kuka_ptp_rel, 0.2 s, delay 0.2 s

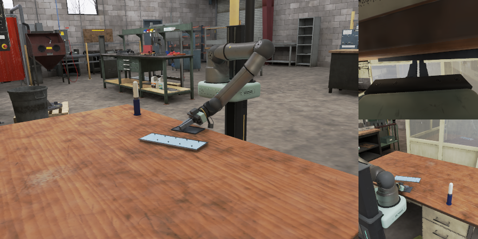R joints -86 80 -36 130 -127 40 46, 452 163 779, 89 -19 -41, 21 98 -1, 5. Torso joints 558. Base. Camera 1337 1317 1209, -58 -77 -26, -79 61 -3

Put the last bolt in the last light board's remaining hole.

PTP_REL {A1 -0.64, A2 -3.08, A3 -1.68, A4 2.52, A5 -1.89, A6 -0.39, A7 -0.17}
GRIP(6.4)
SET_torso({t1 -6.5})
